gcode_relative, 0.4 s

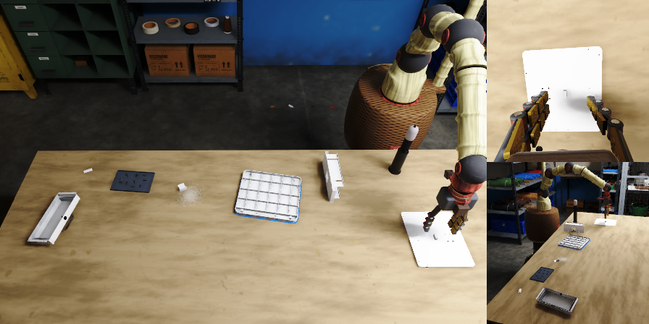R 730 -59 844, 2 6 -100, 0 -100 -6, 70. Base. Camera 1381 -694 1893, -66 0 -75, 0 100 0

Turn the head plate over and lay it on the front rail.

G91 G1 X-0.3 Y4.4 Z-2.4 A-2.6 B0.5 C0.3 S69.9
